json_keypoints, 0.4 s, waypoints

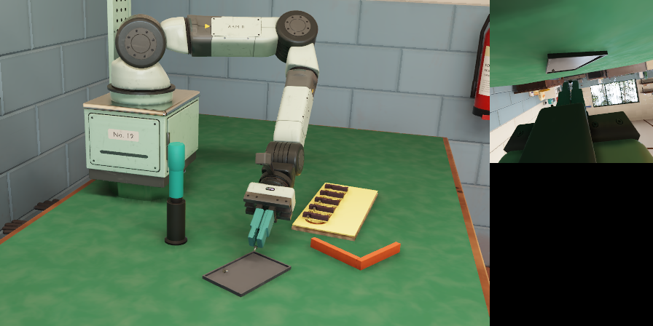R 364 -336 57, -6 -88 -47, 100 -7 0, 6. Camera 577 -1385 552, -21 93 -31, 97 24 4
{"arm": {"points": [371.5, -230.6, 113.7, 351.4, -335.4, 57.3, 377.5, -337.1, 57.3]}}

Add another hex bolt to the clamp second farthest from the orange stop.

{"arm": {"points": [403.2, -135.7, 169.8, 382.9, -202.8, 71.4, 410.2, -205.4, 71.4]}}
